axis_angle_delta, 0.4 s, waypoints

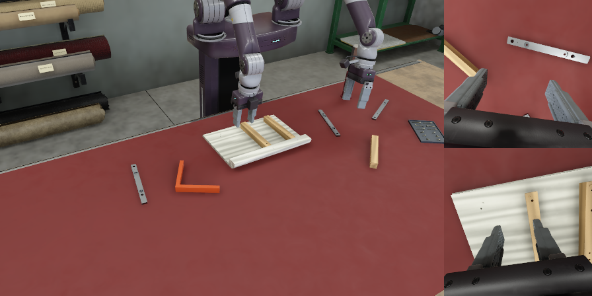R 424 -249 836, -14 0 -99, 0 100 0, 48. L 549 143 873, 12 -21 -97, -94 29 -18, 94. Base. Camera 1396 -893 1543, -71 41 -58, 49 87 1

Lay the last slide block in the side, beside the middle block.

right position: 0.0 0.0 0.0
left position: 4.4 -5.5 0.3; rotation: -0.38 0.04 0.92 37.0
base: 0.0 0.0 0.0
